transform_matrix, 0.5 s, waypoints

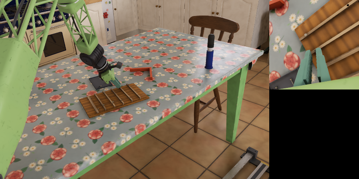R 933 -151 26, 25 -41 -87, -96 -21 -18, 12. Base. Camera -150 -360 633, 86 10 -50, 8 -99 -7
matrix: 0.106 -0.962 0.252 0.933 -0.887 -0.206 -0.414 -0.151 0.450 -0.179 -0.875 0.026; gripper: 0.012
base: 0.000 0.000 0.000

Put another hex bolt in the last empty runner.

matrix: 0.148 -0.971 0.187 0.940 -0.944 -0.195 -0.267 -0.141 0.296 -0.137 -0.945 0.046
